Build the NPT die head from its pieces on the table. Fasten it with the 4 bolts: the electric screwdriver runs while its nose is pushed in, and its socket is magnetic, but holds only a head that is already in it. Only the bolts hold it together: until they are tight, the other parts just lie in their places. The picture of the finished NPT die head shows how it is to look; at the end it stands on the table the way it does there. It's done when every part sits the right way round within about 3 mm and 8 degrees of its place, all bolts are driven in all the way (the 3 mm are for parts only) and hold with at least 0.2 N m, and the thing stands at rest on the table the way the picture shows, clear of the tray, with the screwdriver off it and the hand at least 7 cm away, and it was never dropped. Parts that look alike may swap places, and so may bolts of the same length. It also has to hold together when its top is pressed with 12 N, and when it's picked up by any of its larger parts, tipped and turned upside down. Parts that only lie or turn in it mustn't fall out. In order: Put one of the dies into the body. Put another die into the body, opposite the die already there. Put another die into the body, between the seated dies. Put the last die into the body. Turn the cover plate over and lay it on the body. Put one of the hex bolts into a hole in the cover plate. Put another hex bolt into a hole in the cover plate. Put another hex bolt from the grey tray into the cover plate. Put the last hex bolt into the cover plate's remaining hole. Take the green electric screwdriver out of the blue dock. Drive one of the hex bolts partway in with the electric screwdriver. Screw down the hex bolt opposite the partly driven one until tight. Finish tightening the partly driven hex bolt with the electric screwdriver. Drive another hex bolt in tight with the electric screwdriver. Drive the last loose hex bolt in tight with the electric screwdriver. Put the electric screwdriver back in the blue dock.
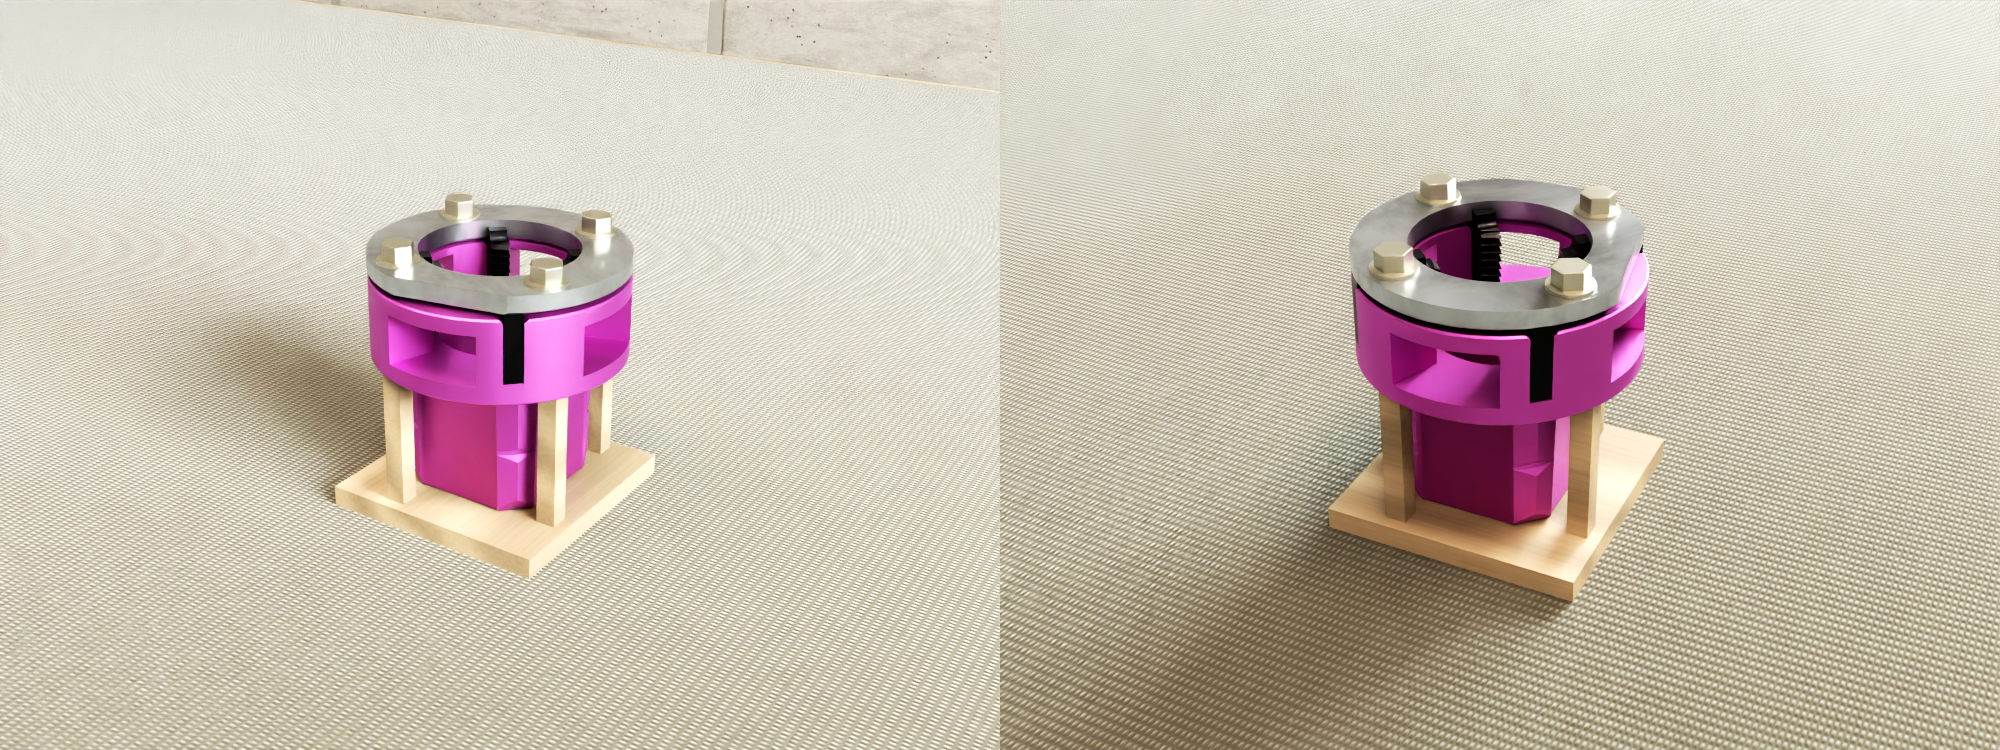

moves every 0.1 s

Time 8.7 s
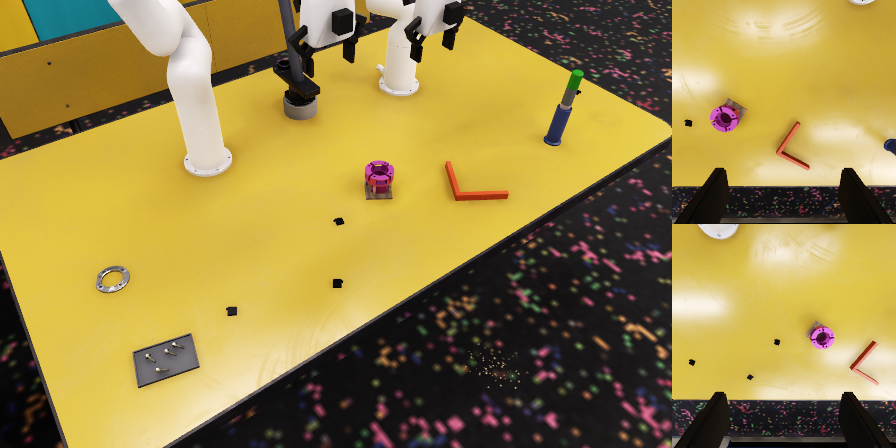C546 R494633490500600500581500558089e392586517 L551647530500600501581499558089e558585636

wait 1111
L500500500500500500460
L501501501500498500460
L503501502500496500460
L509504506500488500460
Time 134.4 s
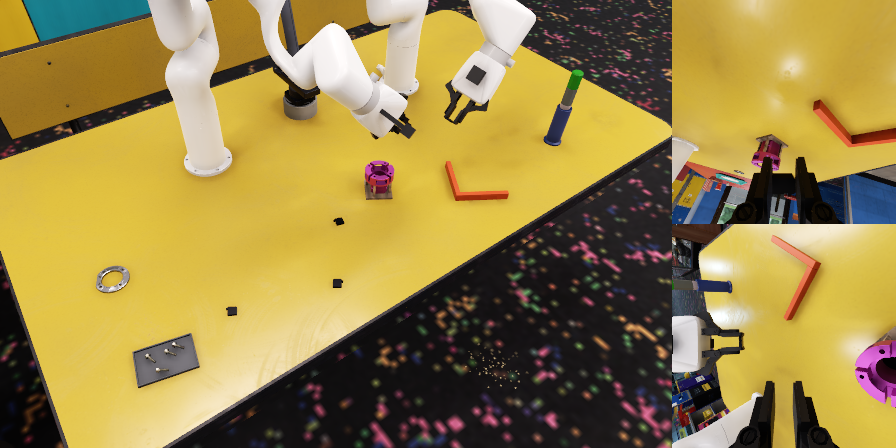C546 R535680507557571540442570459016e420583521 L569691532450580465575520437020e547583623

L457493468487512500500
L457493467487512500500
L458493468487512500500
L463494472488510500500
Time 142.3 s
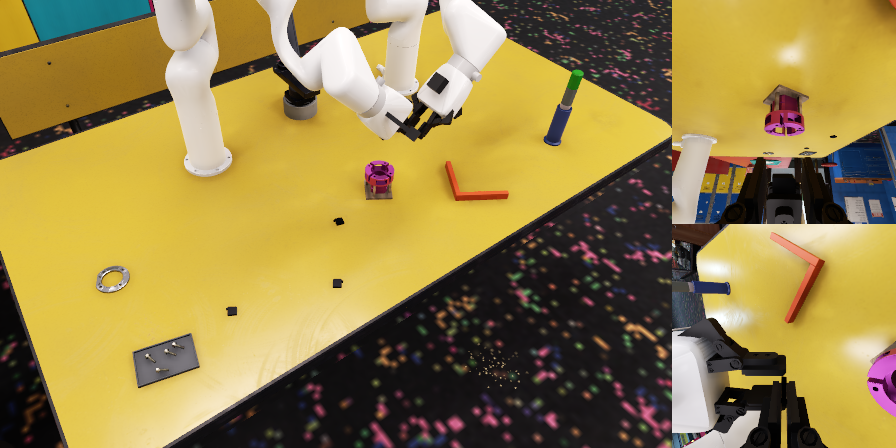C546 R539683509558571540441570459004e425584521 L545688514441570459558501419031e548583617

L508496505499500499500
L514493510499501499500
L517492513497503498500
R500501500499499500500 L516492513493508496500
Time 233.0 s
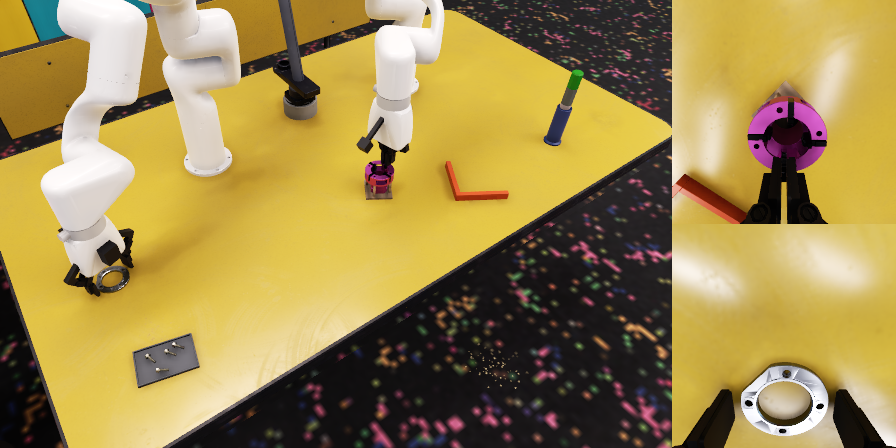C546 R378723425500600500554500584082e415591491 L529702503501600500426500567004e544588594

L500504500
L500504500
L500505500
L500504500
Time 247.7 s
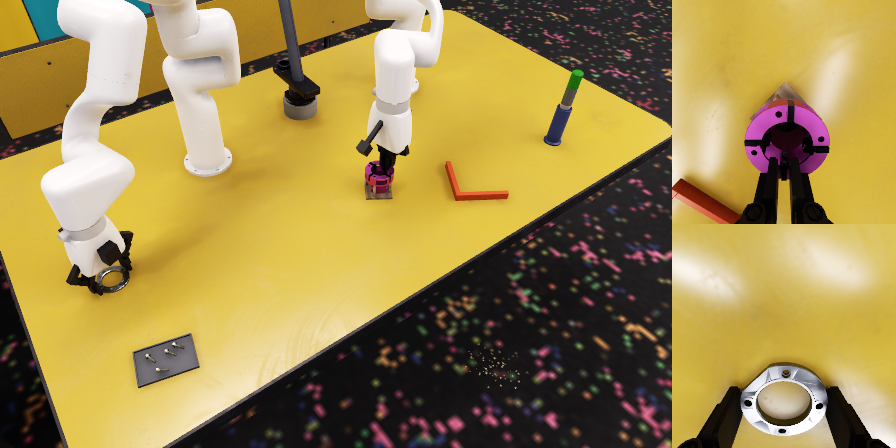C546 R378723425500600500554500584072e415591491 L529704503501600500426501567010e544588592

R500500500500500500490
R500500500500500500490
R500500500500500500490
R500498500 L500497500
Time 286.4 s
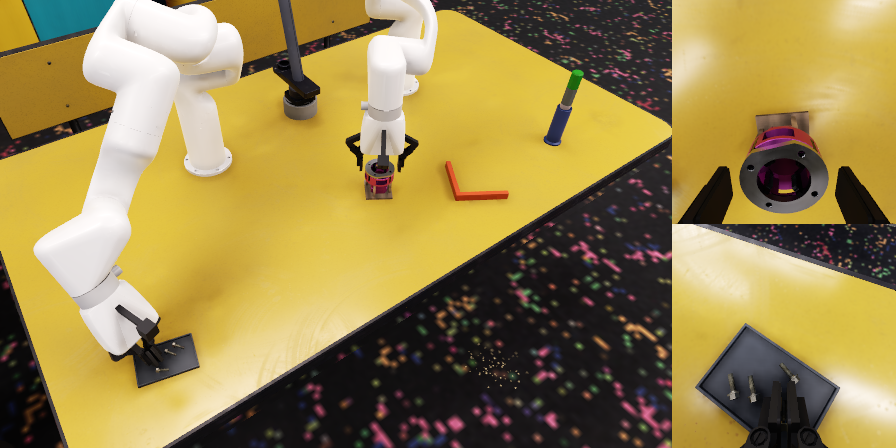C546 R413719376542587473446500416004e426608471 L524705498500600500400500504085e543591588

hold
hold
R500498500 L500498500
R500495500 L500495500
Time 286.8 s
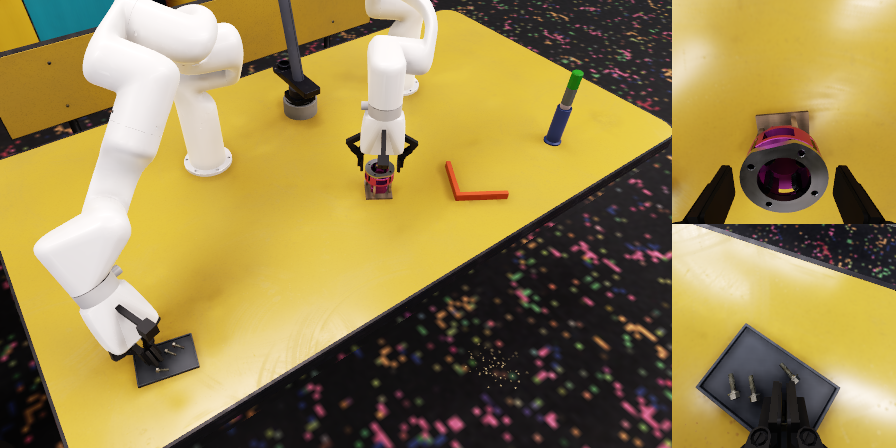C546 R413718376542587473446501416004e426608471 L524705499500600500400500504082e543590588

R500488500 L500488500500500500460
R500479500 L500481499500499500460
R502474503502501500500 L499478499499495501460
R506476508504503498500 L498482498498489503460
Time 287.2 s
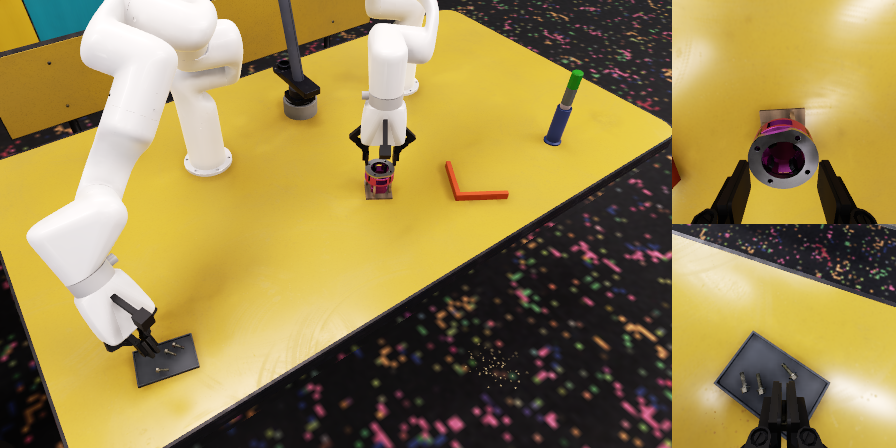C546 R413710376542587474445502417004e426604474 L524698498500600498400499499054e543589591

R515484517507506497500 L496487498497481506460
R523490526511511496500 L494489496496471510500
R530493534514514495500 L493489494496463513500
R532494538516515494500 L492490493497460516500
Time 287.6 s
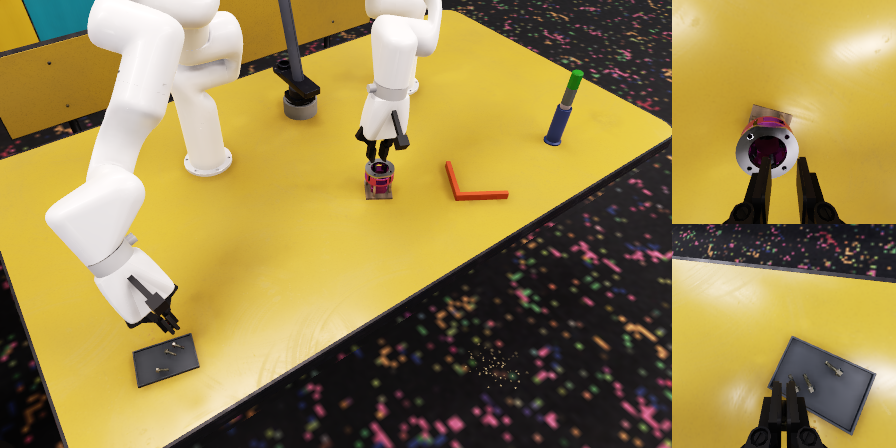C546 R421706386543588479435515426004e427598482 L522694497490599492407487465023e543587596

R534494541517516494500 L492489493498458518500
R535494542518516495500 L491489494500459519500
R535494542518516495500 L490489494502461519500
R534493540518516496500 L490489494504461521500
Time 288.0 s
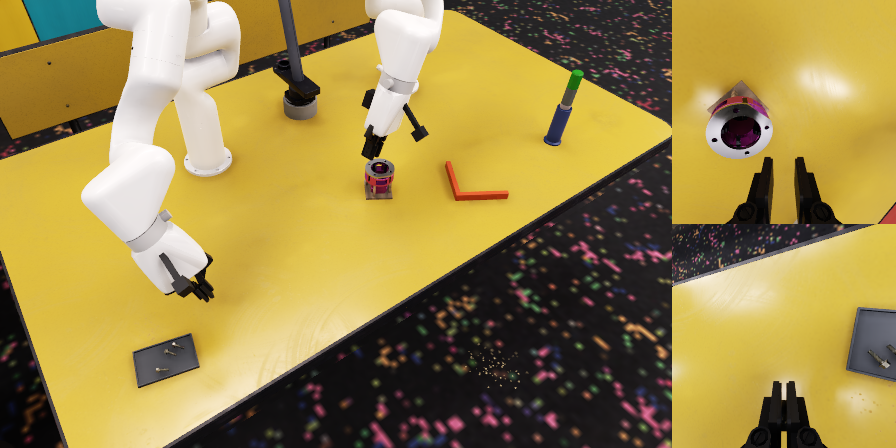C546 R437703405547588491421538452004e426591494 L517689494471593479454467417019e544586600

R534493541519516496500 L490488494506461522500
R536493541519516497500 L491488494507462523500
R535493541519517498500 L491488494508463525500
R535494540518516498500 L492489493510465525500
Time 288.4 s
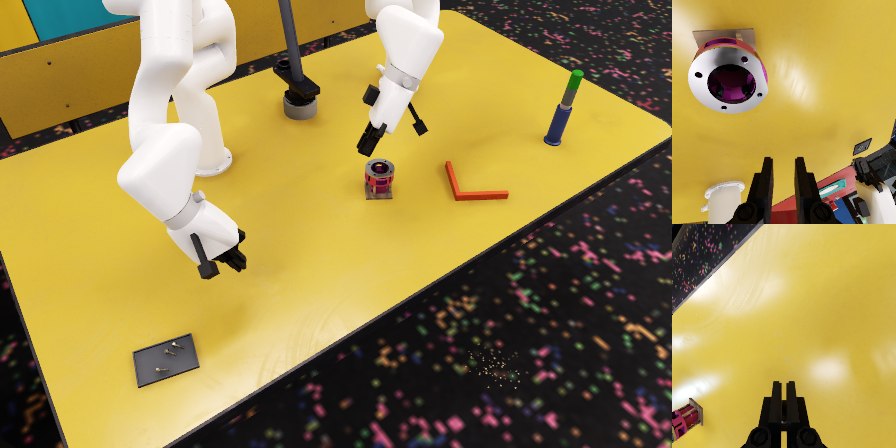C546 R449701419549587502415549479004e422586504 L514684491457585470507470405019e544585602

R535493540518516498500 L492489494511467525500
R535493540518515499500 L491489494511472524500
R535492540519515500500 L494492496509478520500
R534493541519516501500 L497495497506486513500
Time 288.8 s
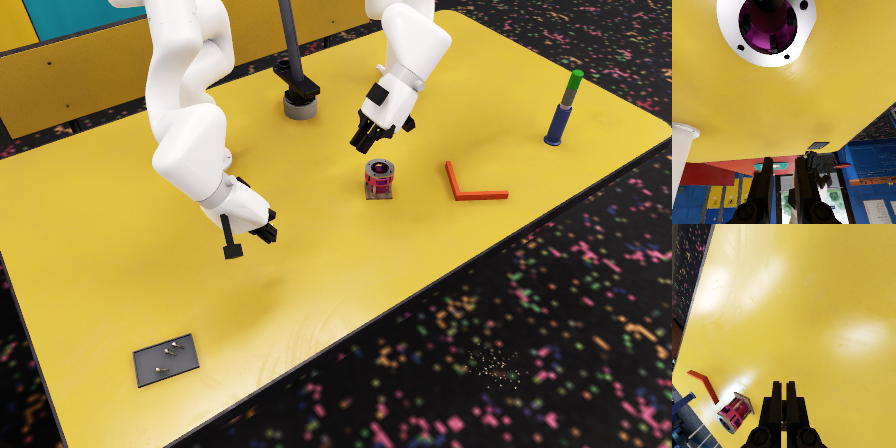C546 R465697438552584514415550516004e415584512 L511680489444573460554496416019e544585603

R535493541520516501500 L497497499504492507500
R534494541519515501500 L499499499502497503500
R534493540519515501500
R534493541519515502500
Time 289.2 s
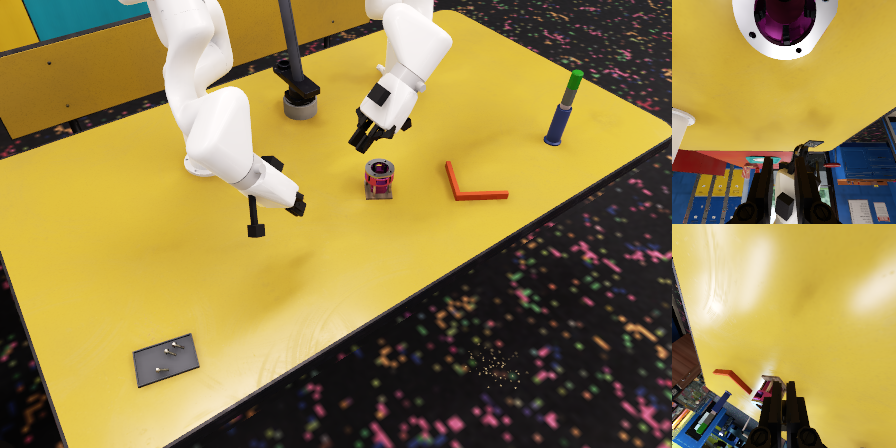C546 R477695453554581523420542543004e411583517 L510680489443572460558501419019e544585603

R535492541520515503500
R533494541520514504500e495500503
R534493540519514504500
R534494541519514504500
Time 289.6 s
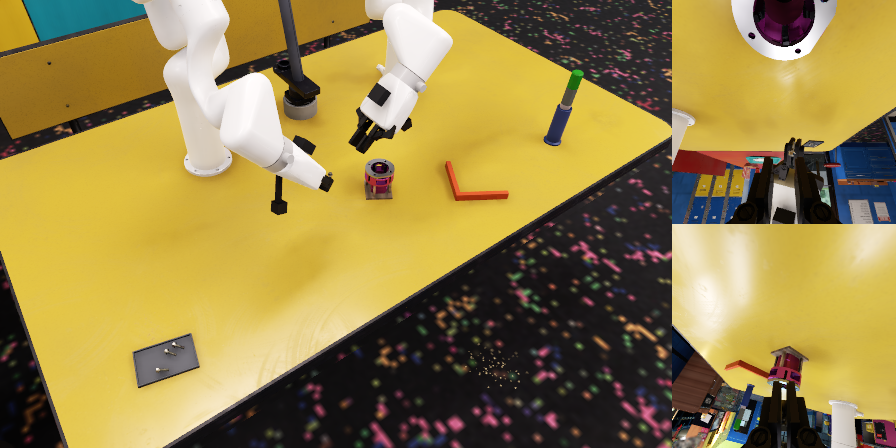C546 R493692472556575534431519570004e409583519 L510680489443572460558501419019e545585603

R531493536517512504500
R527495531516510503500
R519496522511508502500
R511498513507505501500
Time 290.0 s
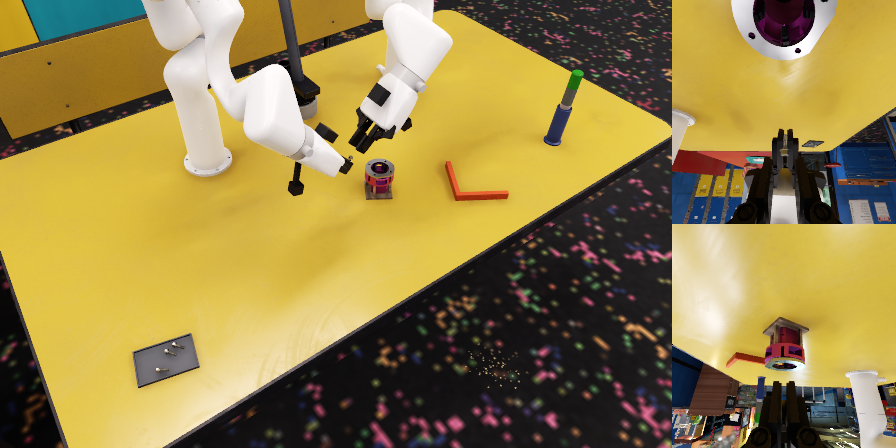C546 R503690483558571541441502581004e411583519 L510680489443572460558501418019e544585603

R505498505503502501500
hold
hold
R500501500
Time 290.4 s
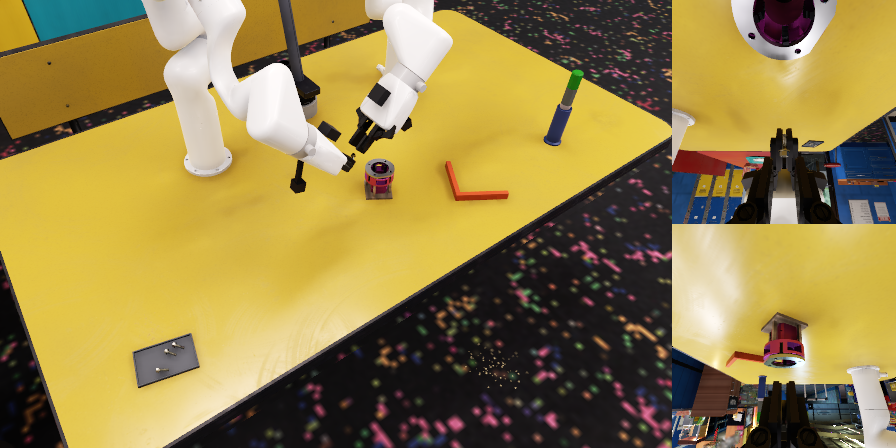C546 R504690484558570542442500581004e411583519 L511680489443572460558501419019e544585603

hold
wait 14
L499501500
L498503499499500501500
L496506497
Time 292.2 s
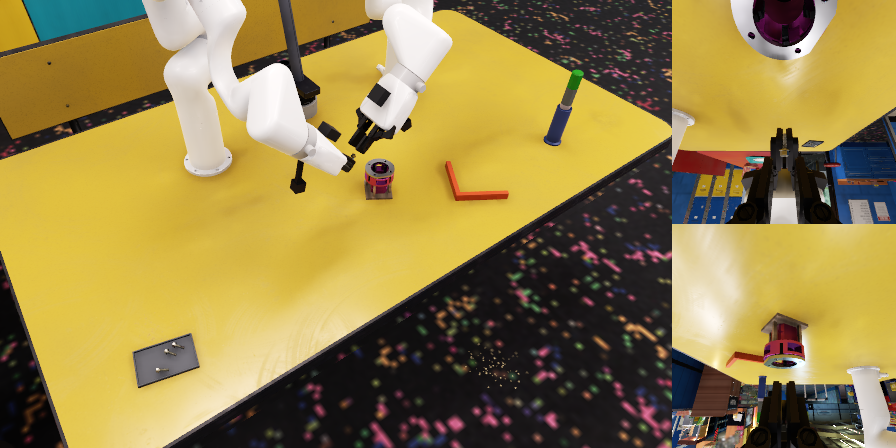C546 R504690484557571541442500581004e411583519 L510680488443571460558500418019e544585602

L495508496
L494508495
L494506496499499500500
L496504497
